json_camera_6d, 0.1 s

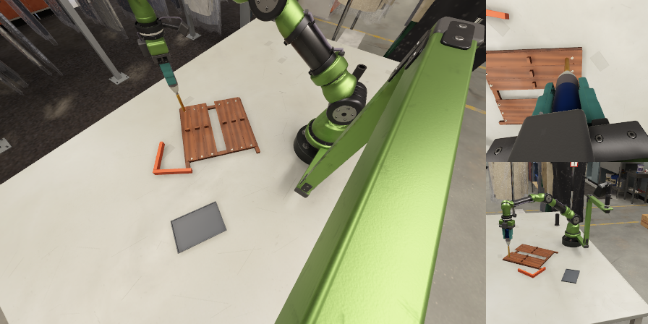R -251 -292 556, -2 50 87, -40 -80 45, 34. Camera 528, 0 -48 -88
{"arm": {"position": [-0.251, -0.292, 0.556], "rotation": [-0.918, 0.338, -0.209, -0.397, -0.800, 0.449], "gripper": 0.034}}

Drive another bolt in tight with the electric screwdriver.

{"arm": {"position": [-0.252, -0.296, 0.559], "rotation": [-0.918, 0.337, -0.209, -0.396, -0.801, 0.449], "gripper": 0.001}}
